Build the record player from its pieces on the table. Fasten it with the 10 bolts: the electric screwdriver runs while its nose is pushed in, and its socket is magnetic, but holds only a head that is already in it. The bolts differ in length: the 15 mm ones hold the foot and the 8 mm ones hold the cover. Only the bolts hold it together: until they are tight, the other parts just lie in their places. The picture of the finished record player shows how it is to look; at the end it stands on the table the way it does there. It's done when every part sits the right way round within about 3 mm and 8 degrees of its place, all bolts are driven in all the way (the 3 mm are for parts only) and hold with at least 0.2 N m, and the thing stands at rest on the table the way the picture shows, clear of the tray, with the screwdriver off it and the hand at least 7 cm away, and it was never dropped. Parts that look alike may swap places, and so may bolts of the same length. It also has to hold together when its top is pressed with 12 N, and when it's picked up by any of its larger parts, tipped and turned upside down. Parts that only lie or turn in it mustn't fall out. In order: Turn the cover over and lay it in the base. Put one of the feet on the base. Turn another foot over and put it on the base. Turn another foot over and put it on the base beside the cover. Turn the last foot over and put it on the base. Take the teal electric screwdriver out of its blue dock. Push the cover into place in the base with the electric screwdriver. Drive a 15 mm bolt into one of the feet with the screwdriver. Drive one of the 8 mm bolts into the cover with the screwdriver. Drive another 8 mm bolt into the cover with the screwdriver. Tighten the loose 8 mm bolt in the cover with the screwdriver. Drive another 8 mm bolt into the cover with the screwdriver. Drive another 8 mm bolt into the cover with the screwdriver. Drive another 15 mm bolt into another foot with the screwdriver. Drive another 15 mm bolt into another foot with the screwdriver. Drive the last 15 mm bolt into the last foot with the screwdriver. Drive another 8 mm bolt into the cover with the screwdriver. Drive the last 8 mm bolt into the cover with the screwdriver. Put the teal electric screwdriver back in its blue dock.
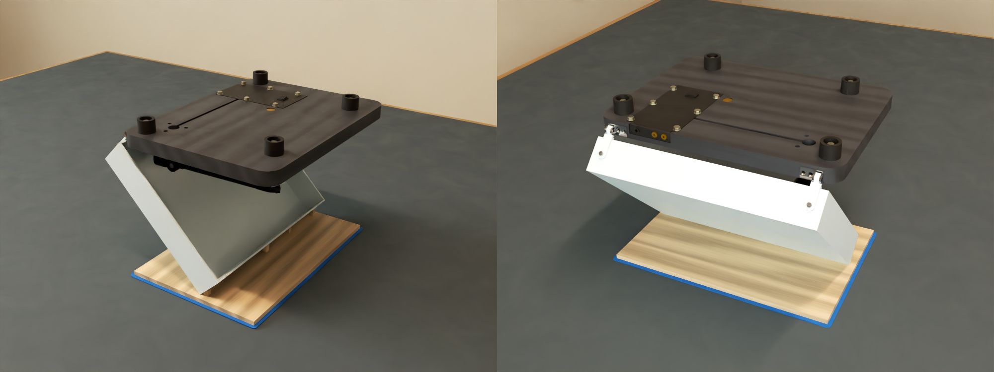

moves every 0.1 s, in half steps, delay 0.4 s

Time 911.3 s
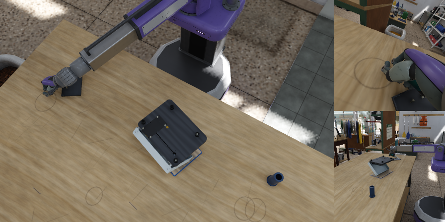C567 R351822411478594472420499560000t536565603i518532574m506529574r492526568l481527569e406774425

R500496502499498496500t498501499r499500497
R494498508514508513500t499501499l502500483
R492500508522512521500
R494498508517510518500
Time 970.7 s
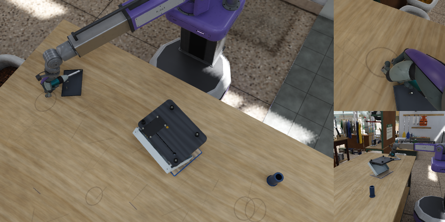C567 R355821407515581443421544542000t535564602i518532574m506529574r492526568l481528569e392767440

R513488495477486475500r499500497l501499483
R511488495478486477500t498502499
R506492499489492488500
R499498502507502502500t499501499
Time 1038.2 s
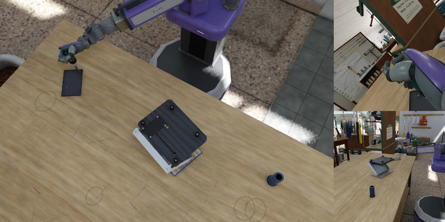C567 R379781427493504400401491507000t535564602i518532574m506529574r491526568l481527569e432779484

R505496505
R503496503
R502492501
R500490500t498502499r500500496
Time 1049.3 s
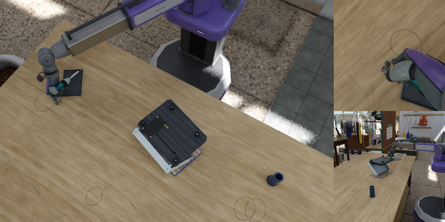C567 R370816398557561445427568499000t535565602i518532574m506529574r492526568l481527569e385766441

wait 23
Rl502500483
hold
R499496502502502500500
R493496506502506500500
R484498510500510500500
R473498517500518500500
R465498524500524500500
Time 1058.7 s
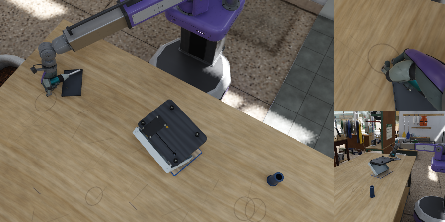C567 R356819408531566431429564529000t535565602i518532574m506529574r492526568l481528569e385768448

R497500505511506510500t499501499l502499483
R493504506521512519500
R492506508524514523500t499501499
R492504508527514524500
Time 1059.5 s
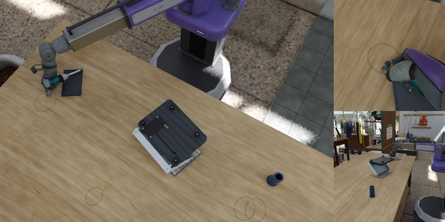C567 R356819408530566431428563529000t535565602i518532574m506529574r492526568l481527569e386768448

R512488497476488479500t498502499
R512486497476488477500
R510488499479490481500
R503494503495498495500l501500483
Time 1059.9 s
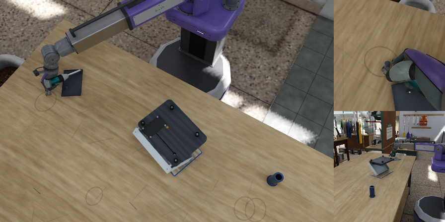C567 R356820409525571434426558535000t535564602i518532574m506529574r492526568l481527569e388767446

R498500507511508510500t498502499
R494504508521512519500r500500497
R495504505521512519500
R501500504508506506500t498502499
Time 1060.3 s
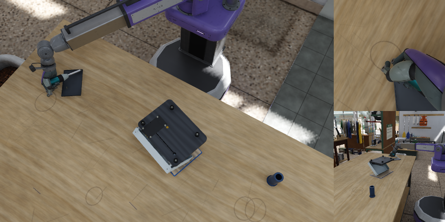C567 R358818407540555427433572518000t535565602i518532574m506529574r492526568l481527569e382769452

R506494500492498492500
R506492500489494488500
R502492501t498503499
R498490499
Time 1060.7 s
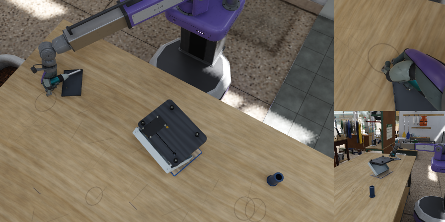C567 R357819408531566431428564528000t535565602i518532574m506529574r492526568l481527569e386767449

R493488496500502500500l502500483
R489484490t498502499
R487482491t499500499
R487486491
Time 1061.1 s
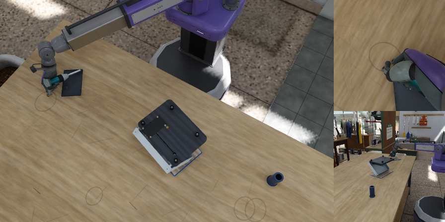C567 R357818408536561429431568523000t535565602i518532574m506529574r492526568l481527569e384768450

R490490494t500500499
Rt500501500
R500494500
hold
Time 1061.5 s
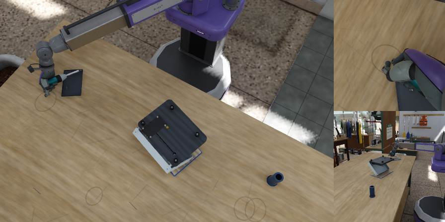C567 R355816406535560428431568524000t535565602i518532574m506529574r492526568l481528569e382766449

hold
hold
Rl501499483
hold
hold
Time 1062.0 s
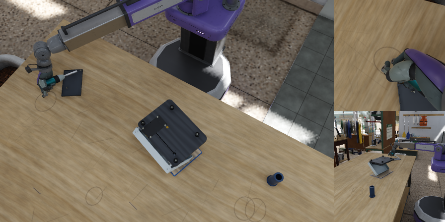C567 R354815405535560428431568524000t535565602i518532574m506529574r492526568l481527569e380765448

hold
hold
Rr499500497
Rl502500483
hold
hold
Rr500500497
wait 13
Rr500500497
hold
hold
hold
hold
hold
Rl501500483
hold
hold
hold
hold
hold
hold
hold
hold
hold
hold
Rl502500483
hold
hold
hold
hold
hold
hold
hold
hold
R502492501
R502488501
R503484503499500504500
R503480505496502507500
R505468511489504515500
R508456516483504523500
R512446522480504528500l501500483
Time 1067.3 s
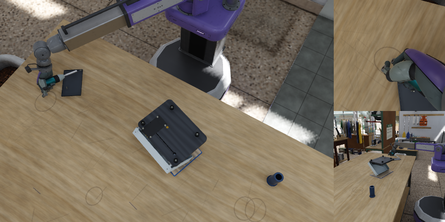C567 R354814405535560428431568524000t535565602i518532574m506529574r492526568l481528569e381765448

R516442523479506530500
R519442524477506533500
R523446527475506533500
R526450530477506531500
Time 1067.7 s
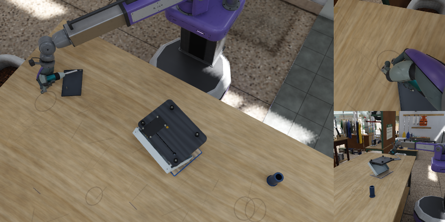C567 R355808407526557422423561519000t535565602i518532574m506529574r492526568l481528569e386763452

R531452533477506531500
R534454535475506531500
R538456534475506531500
R538460536477506531500
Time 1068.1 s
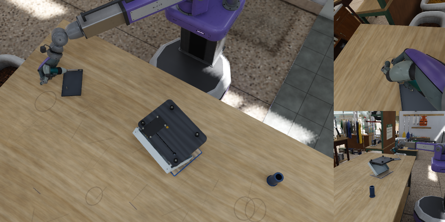C567 R358797411511548413412545514000t536565602i518532574m506529574r492526568l481527569e400761462

R541462537477506531500
R541468539475506531500
R541472539477504531500
R541476539477504531500
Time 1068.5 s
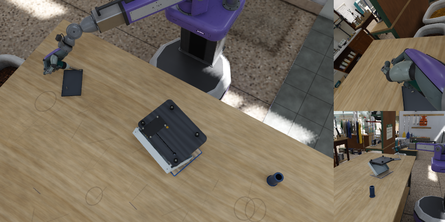C567 R364788417498534406404527511000t536565602i518532574m506529574r492526568l481527569e414764471

R543480539478504528500
R535486530481504523500
R524490521487504516500l502500483
R511494512494502508500
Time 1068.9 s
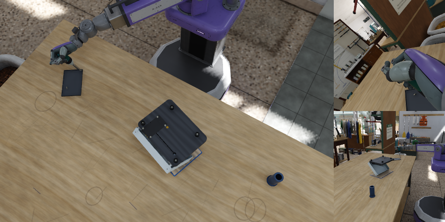C567 R372781425489517402401507512000t536565602i518532574m506529574r492526568l481527569e427769479

R505496505
hold
R500498500500500500500
R500498500
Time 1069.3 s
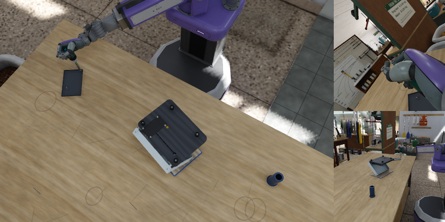C567 R378778430485504401401494515000t536565602i518532574m506529574r492526568l481527569e435775484

hold
hold
hold
hold
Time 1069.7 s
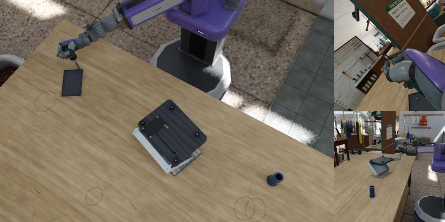C567 R378778430485503401401494515000t536565602i518532574m506529574r492526568l481527569e435776485

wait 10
Rl502500484
hold
hold
hold
hold
hold
hold
hold
hold
hold
R502504501500500502500
R504508501
R502510500500500502500
R502508500
R500508500
R502506500502498500500
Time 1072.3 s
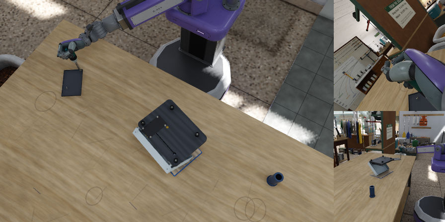C567 R378779430485502401401493515000t536565602i518532574m506529574r492526568l481527569e435777485

R501502498502494500500
R502498493500488500500
R501498487500478500500
R504500483500472500500
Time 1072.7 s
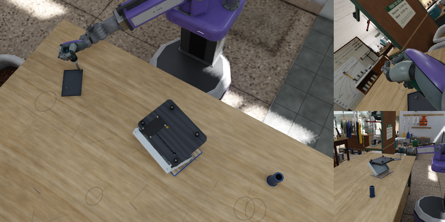C567 R378781430485502401401492515000t536565602i518532574m506529574r492526568l481527569e435779484

R506500482500468500500
R508500483500466500500
R510500491500466500500
R514500498500466500500
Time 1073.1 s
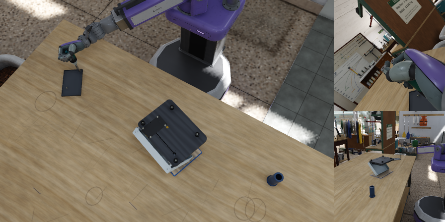C567 R379781428495502400400492504000t536565602i518532574m506529574r492526568l481527569e432779485

R516498506500466500500
R517498508500466500500r499500497l501500484
R514500507498474500500
R512500507499482502500
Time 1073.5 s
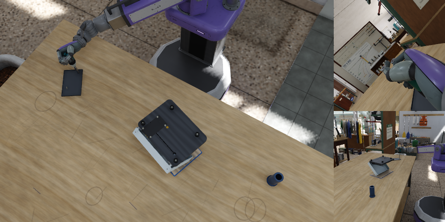C567 R381781425518503402402493482000t536565602i518532574m506529574r492526568l481527569e424779487

R510498508500488502500r500500497
R508498508500494500500
R508498508l502500484
R509496510
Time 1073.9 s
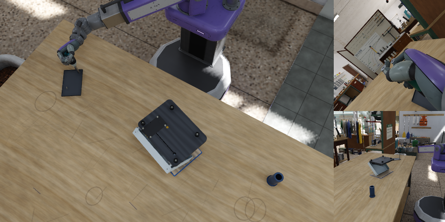C567 R385781427536503407407493463000t536565602i518532574m506529574r491526568l481527569e416780490

R508496508
R506496509
R506496507
hold
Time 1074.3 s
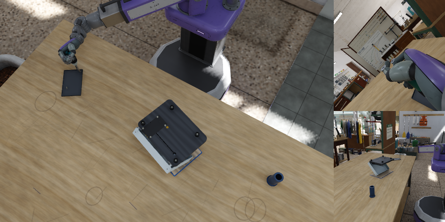C567 R387781428540503408409492460000t536565602i518532574m506529574r491526568l481527569e416780491

R502492501r500500497
R500490500
R498490499
R495494495504502499500
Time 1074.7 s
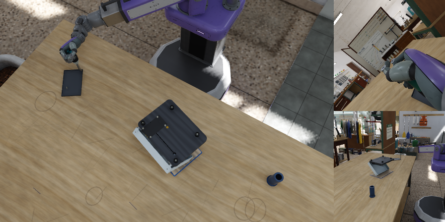C567 R388781430540502408409492460000t536565602i518532574m506529574r491526568l481527569e417779493

R488496486509502496500
R479500476516504490500
R470506464525506485500
R466512457532508479500
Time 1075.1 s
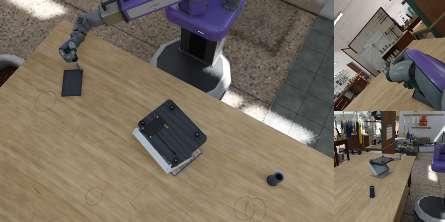C567 R388779429540502408409493460000t536565602i518532574m506529574r492526568l481527569e417779492

R463518454534508479500
R464522456534510479500
R464526458536510478500
R465530461536508478500
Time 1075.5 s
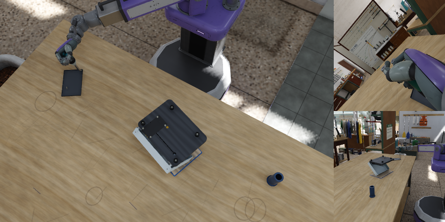C567 R383781424538510408407505462000t536565602i518532574m506529574r492526568l481527569e414775489

R466534463536508478500
R466538463536508478500
R468544465536510480500
R469546469536508480500
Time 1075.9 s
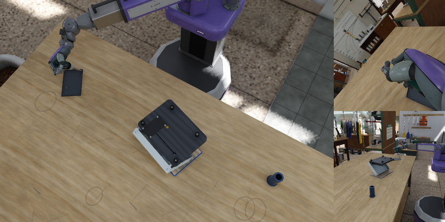C567 R375787415536525410408528471000t536565602i518532574m506529574r492526568l481527569e408768479

R473548474536508478500
R474548478536508478500
R475550482536508478500
R476550486536508478500
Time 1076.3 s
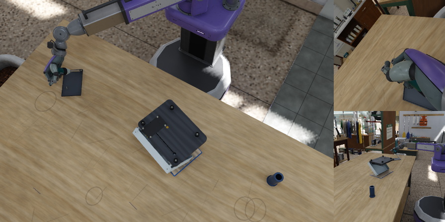C567 R368796408536540415413546485000t536565602i518532574m506529574r492526568l481527569e400764468

R479550489532508481500r501500497
R484546494529506484500
R489530499520504489500r500500497
R494516501513502493500
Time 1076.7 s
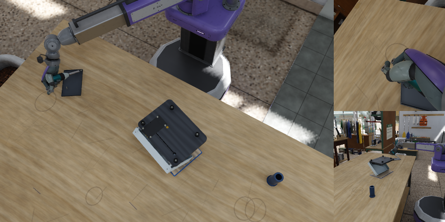C567 R363807404539552424421561502000t536565602i518532574m506529574r492526568l481527569e391764456

hold
R500500502
hold
hold
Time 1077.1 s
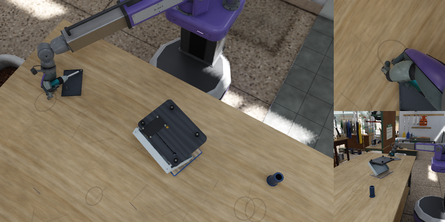C567 R360816403542559431428568515000t536565602i518532574m506529574r492526568l481528569e384767447

hold
hold
hold
hold
hold
Rr499500497
hold
hold
Rl501500484
hold
Rr500500497
hold
hold
hold
Rl502500483
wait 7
R502496501505500503500
R504498501510502508500r500500497
R508502500514502515500
R511504501520502520500
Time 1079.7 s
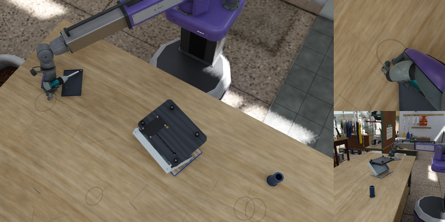C567 R360817403542560432428568516000t536565602i518532574m506529574r492526568l481528569e383767447

R509506502520502522500
R509504502520504520500
R507504502514504515500
R507502502510502508500
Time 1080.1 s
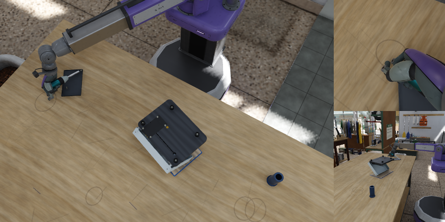C567 R360818403537567436424562520000t536565602i518532574m506529574r492526568l481528569e386767445

R505502503
R503500505
R503498505
R503496505
